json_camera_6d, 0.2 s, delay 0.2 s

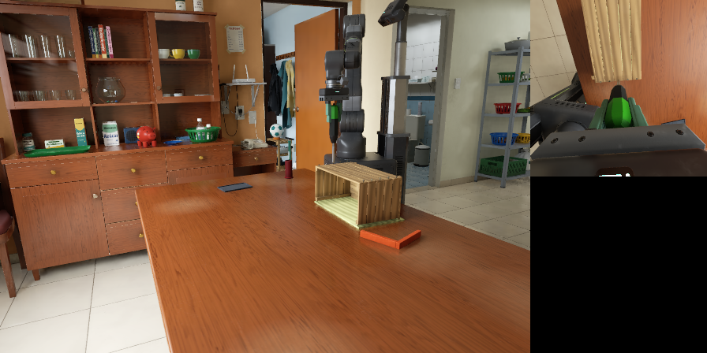R 275 -231 1396, 4 97 23, -94 11 -32, 33. Base. Camera 1210, -3 -97 -23
{"arm": {"position": [0.275, -0.231, 1.396], "rotation": [0.335, 0.206, -0.919, -0.941, 0.110, -0.319], "gripper": 0.033}, "base": [0.000, 0.000, 0.000]}

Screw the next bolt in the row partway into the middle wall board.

{"arm": {"position": [0.276, -0.225, 1.397], "rotation": [0.335, 0.210, -0.918, -0.941, 0.113, -0.318], "gripper": 0.000}, "base": [0.000, 0.000, 0.000]}
